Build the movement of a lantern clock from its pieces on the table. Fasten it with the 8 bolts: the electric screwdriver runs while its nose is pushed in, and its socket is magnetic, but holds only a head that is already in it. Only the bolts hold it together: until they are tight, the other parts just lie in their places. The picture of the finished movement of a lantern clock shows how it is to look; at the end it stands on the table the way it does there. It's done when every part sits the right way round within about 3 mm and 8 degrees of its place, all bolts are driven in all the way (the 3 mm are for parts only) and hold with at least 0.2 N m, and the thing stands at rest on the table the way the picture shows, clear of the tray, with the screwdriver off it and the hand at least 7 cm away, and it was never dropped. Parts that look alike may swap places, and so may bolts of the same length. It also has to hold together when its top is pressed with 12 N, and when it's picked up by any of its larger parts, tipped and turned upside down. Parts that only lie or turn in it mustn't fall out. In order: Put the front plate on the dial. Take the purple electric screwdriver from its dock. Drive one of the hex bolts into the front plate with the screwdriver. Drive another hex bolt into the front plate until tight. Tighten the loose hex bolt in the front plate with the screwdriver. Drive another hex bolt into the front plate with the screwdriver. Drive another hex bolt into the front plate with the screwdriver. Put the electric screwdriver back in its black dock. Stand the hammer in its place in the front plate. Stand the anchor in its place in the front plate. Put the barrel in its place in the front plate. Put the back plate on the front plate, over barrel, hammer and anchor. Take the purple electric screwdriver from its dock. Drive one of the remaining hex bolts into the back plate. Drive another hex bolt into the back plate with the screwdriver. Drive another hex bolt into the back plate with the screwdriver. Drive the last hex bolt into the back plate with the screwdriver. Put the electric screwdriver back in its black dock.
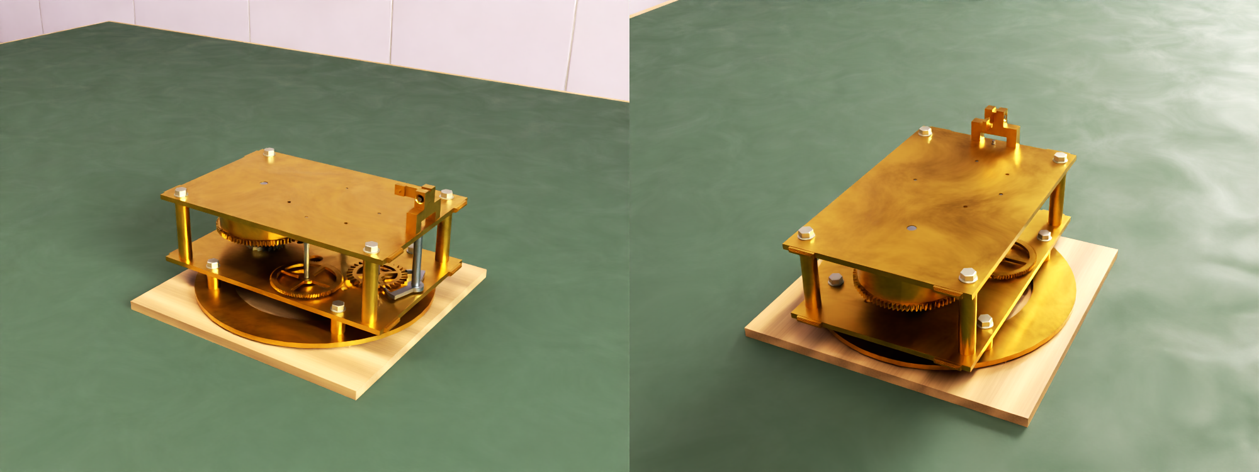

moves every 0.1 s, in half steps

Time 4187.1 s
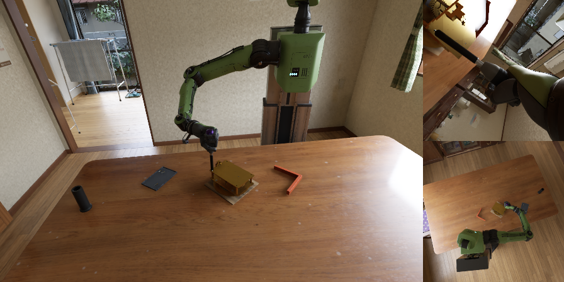C530 R493612429509502400599505509000t535563603i520537569m506535568r491532563e476572537

R500502498
R500504500500502500500
R500504500
R500504500
R500504500
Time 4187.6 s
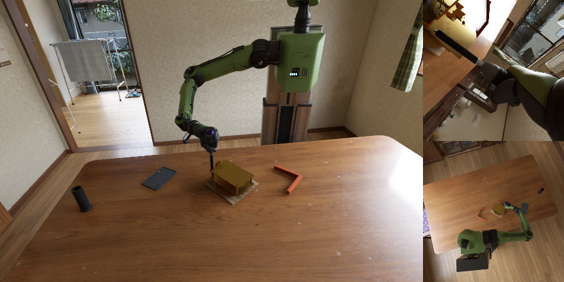C530 R493613429508503400600505508000t535563603i520537569m505535568r491532563e476572537

R500504500498502500500r498511487
hold
R500504502
hold
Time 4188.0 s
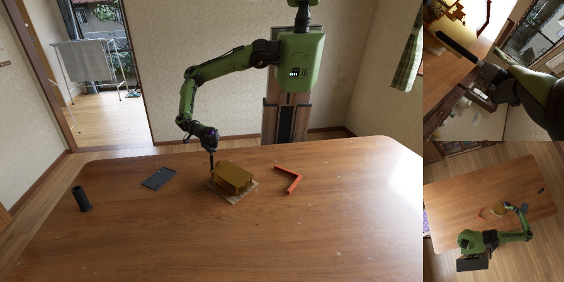C530 R493613429508503400600506508000t535563603i520537569m505535568r490532563e476572537

R498504500
R498504500498502499500
hold
R498504500
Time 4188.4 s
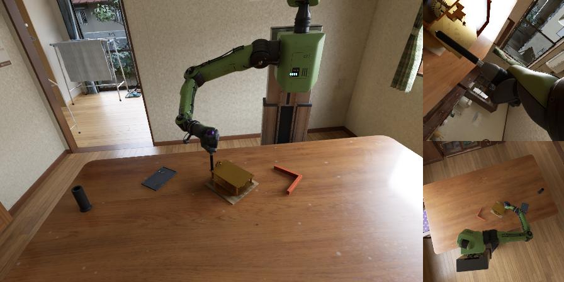C530 R493613429507503400600505507000t535563603i520537569m505535568r490532563e476572537

Rr499511487
hold
R498506500
hold
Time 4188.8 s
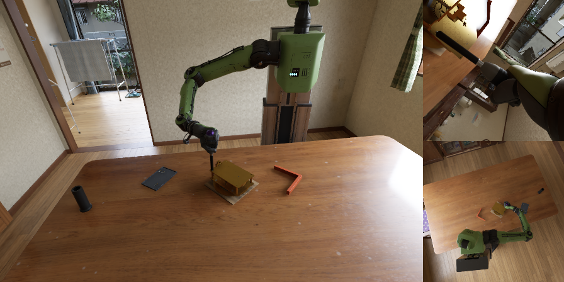C530 R493613429507503400600505507000t535563603i520537569m505535568r491532563e476572537

R498504500498502500500
Rr500511487
R500504502
R499506502498502499500
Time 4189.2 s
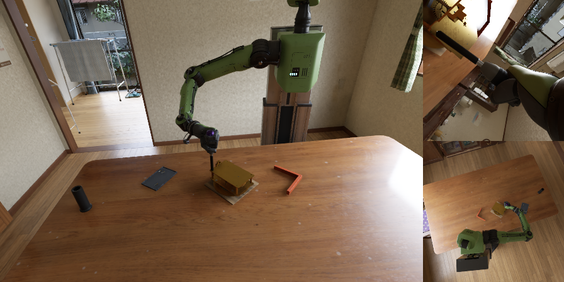C530 R493613429506503400600506507000t535563603i520537569m505535568r491532563e476572538

hold
hold
hold
R498506500
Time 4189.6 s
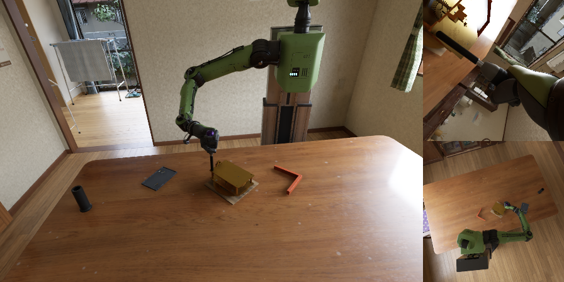C530 R493614429506503400600505506000t535563603i520537569m505535568r491532563e476573538

hold
hold
hold
R500504500498502499500r499511487
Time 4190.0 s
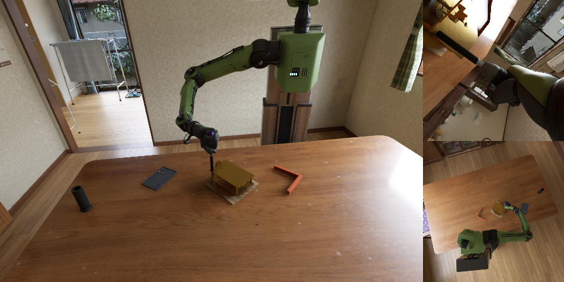C530 R493614429506503400600505506000t535563603i520537569m505535568r491532563e477573538

hold
R498504500498502500500m501512491
hold
R500506502
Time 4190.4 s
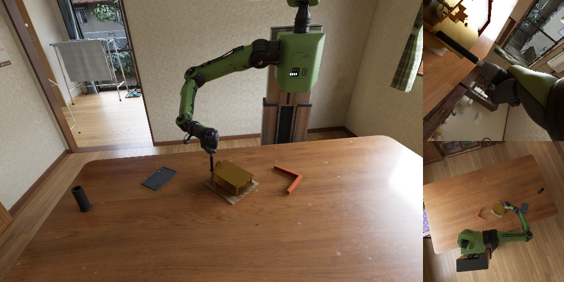C530 R493614429506503400600506506000t535563603i520537569m506536569r491532563e477573538

Ri501509488
R500506500m500512491
R498506500498502499500
Rr498511488
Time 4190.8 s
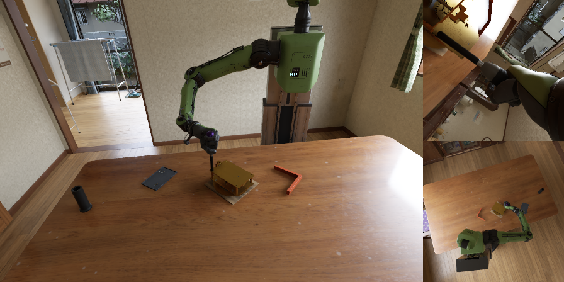C530 R493614429505503400600506505000t535563603i520537569m506536569r491532563e477573538

R500506500498502499500
Rm499511491
hold
hold
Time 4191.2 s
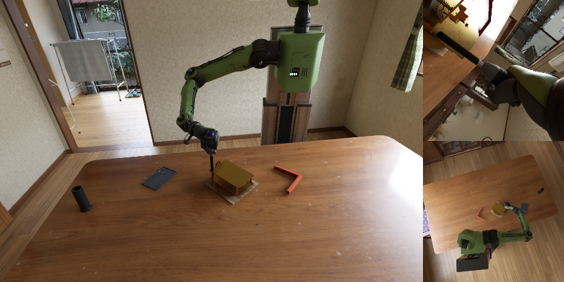C530 R493614429505503400600506505000t535563603i520537569m505536569r490532563e477573538

hold
Rr499511488
hold
hold
hold
hold
Rr500511488
hold
hold
Ri501509488
Rm501511490
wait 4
Rr499512489
hold
Rm500512491
R500502502498500499500
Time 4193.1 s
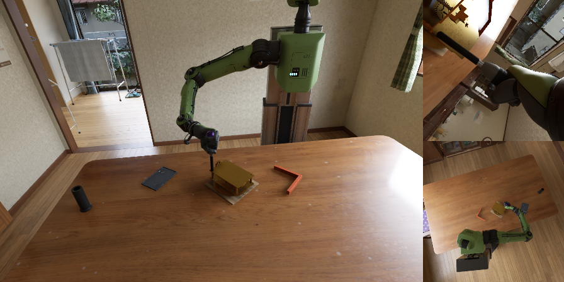C530 R493614429505503400600506505000t535563603i520537569m506535568r491532564e477573538

R500498502498498499500r499511488
R501496504498496499500
R501492504498494499500m499511491
R501490504498494499500
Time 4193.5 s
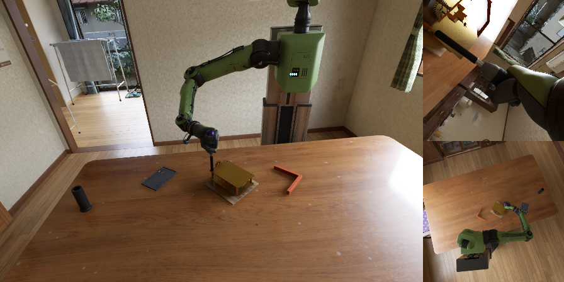C530 R493613429508503400600505508000t535563603i520537569m506536568r491532564e476572538

R503488503498494499500
R504486501500494500500
R506478500500490502500
R506466499500484502500
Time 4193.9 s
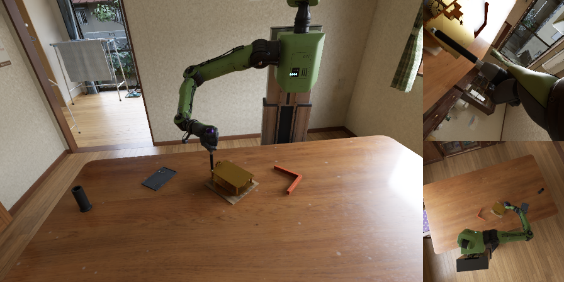C530 R494610429513501401599505513000t535563603i520537569m505536568r491532564e475570536

R506464499502484500500
R504472501502488500500
R502484501500492500500r498511487
R502492501
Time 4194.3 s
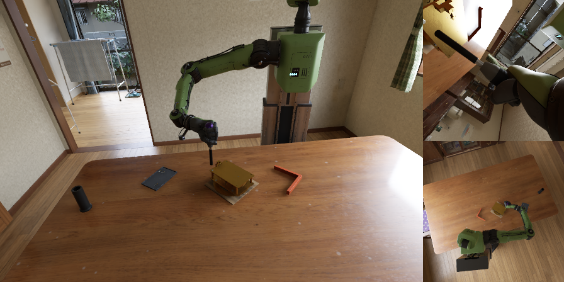C530 R495605429522502402597505522000t535563603i520537569m505536568r491532564e474565534

hold
Rm500511491r499511487
Ri501509487
hold
hold
hold
hold
hold
Rm501512491
hold
hold
Rr499511487
hold
Ri502509488
Rm499512491
hold
hold
hold
hold
Ri501510488
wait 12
Ri501510488
hold
hold
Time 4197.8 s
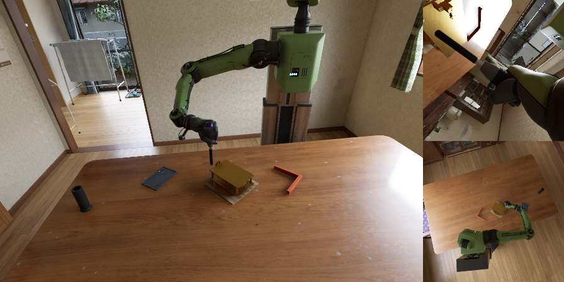C530 R495604429522501403597505522000t535563603i520537569m505535568r491532563e474565534

Rm500512491
hold
hold
hold
hold
hold
hold
hold
hold
hold
hold
hold
hold
hold
hold
hold
hold
hold
hold
Ri501510489
hold
hold
hold
hold
hold
hold
hold
hold
hold
hold
hold
hold
hold
Ri501509488
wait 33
Ri502509488
hold
hold
hold
hold
Ri501509488
hold
hold
hold
hold
hold
hold
hold
hold
hold
hold
hold
Ri501509488
hold
hold
hold
hold
hold
hold
hold
hold
hold
hold
hold
hold
hold
Ri500509488
hold
hold
hold
hold
Rm500511490
Ri501509488
hold
hold
hold
Rm500512491
hold
hold
Ri502509488
hold
hold
hold
hold
hold
hold
Ri501509488
hold
hold
hold
hold
hold
hold
hold
hold
hold
hold
hold
hold
hold
hold
Rm500512492
hold
hold
Ri500509488
hold
hold
hold
hold
Rm500512491
Ri501509488
hold
hold
hold
hold
hold
Rm499511491
hold
Ri502509488
hold
hold
hold
hold
hold
Rm500512491
hold
hold
hold
Ri501509488
hold
hold
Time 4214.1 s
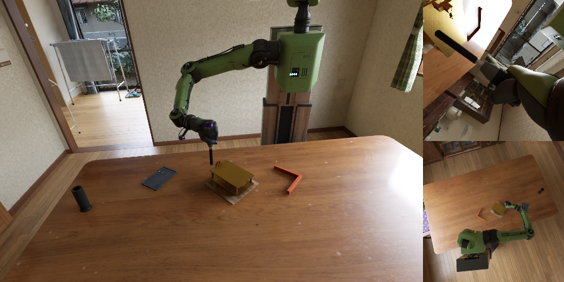C530 R495604429522501403597505522000t535563603i520537569m505535568r491532563e474565534

R496500499
R485500498500502502500r499511486
R472502495499506502500
R459504494500510502500m500512491
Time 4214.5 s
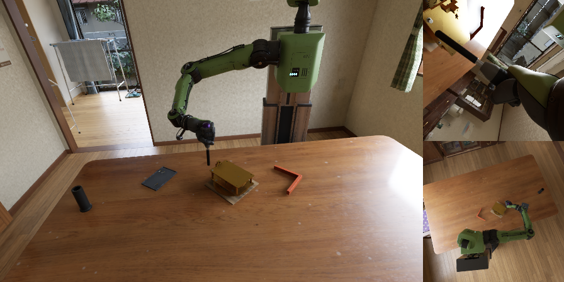C530 R491605429519501402598506519000t535563603i520537569m505535568r491532563e474566534

R441506495500514502500
R422508495502518501500r499511487
R410510496502522501500
R409508499500524502500
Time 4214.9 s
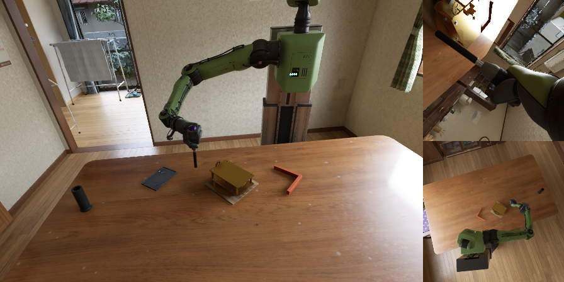C530 R474607428506502400600507506000t535563603i520537569m505535568r491532563e474568534

R407506499500526502500
R405506500502528501500
R405504502502528501500
R408504503500530502500
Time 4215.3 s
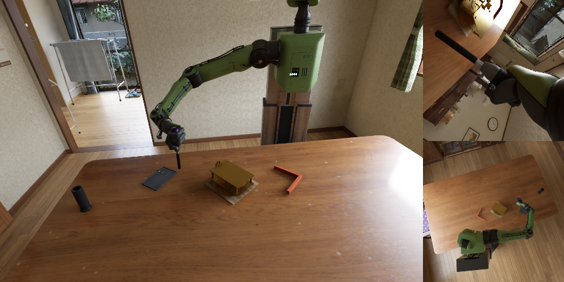C530 R453608429487502401599508487000t535563603i520537569m505535568r491532563e475571533

R406504505500532500500
R417502507500528500500
R452500504500518500500
R484500502
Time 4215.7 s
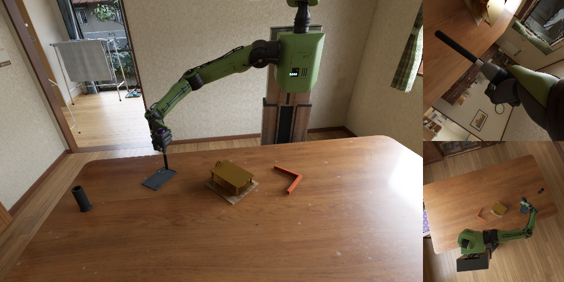C530 R439608431472501404596508472000t535563603i520537569m505535568r491532563e476573532

hold
Ri500510488
hold
hold
R502498500
R502498500502500500500i501510488
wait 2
Rr499511488
hold
R500498500
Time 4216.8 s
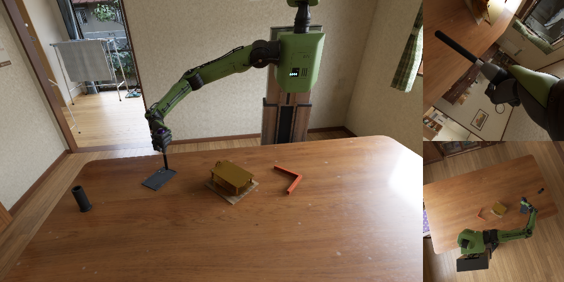C530 R439609431471502404596508472000t535563603i519537569m505535568r491532563e476573532

R496500501501502498500i502510488
R486502503501506498500
R474502505501510498500
R462500506501514498500
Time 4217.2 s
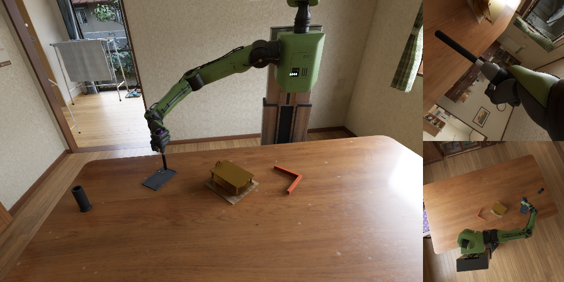C530 R436609431468502405594507468000t535563603i520537569m505535568r491532563e476574531

R452498506501518498500
R453498508500518498500
R459498509500516498500
R469500506500512500500
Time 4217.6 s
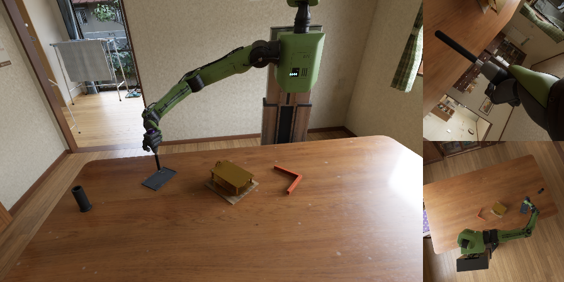C530 R426609433457502410590505457000t535563603i520537569m505535568r491532563e476576530

R480498503500508500500
R490500502
hold
R500498500
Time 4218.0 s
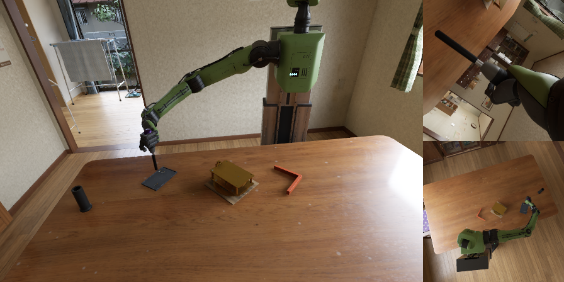C530 R423609434453502412588505454000t535563603i520537569m505535568r491532563e476576530

hold
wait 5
R500502500i501510488
R500514500
R500532500
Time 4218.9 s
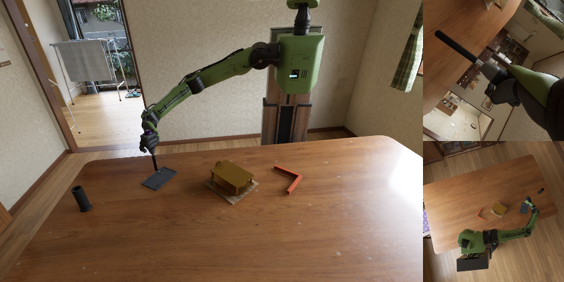C530 R423611434454502411589506454000t535563603i520537569m505535568r491532563e476578530

R500546500e500546500
R500552500e500552500
R500546498e500548500
R501534498
